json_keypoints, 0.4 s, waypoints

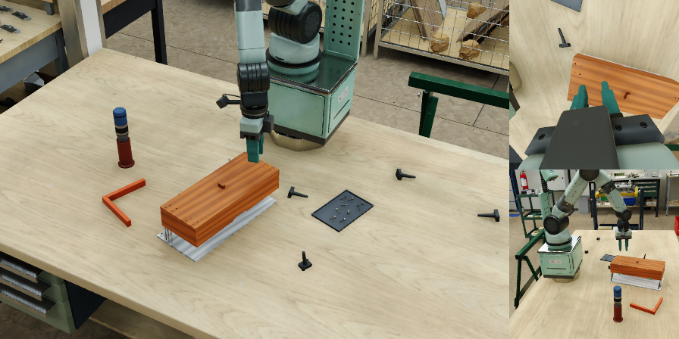R 381 49 184, -1 2 -100, 98 21 0, 28. Camera 1664 733 1239, -70 -38 -61, -47 88 0
{"arm": {"points": [382.6, 45.8, 304.3, 358.0, 43.4, 184.4, 404.9, 53.7, 184.3]}}

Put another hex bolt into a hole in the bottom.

{"arm": {"points": [348.1, 182.2, 280.4, 345.7, 134.1, 167.9, 388.4, 156.0, 167.9]}}
